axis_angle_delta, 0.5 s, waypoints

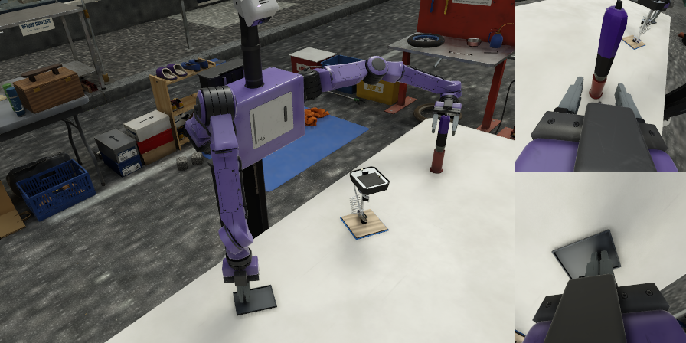R 433 -429 783, 8 -7 -99, -66 -75 0, 6. L 475 572 904, 36 -84 -41, -92 -40 0, 60. Base. Camera 1079 -856 1700, -65 52 -55, 67 74 -9

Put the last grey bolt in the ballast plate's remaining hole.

right position: 0.9 7.0 8.3; rotation: 0.50 -0.21 0.84 21.6; gripper: 0.0
left position: 0.0 0.0 0.0; rotation: -0.48 -0.33 -0.81 0.1
base: 0.0 0.0 0.0
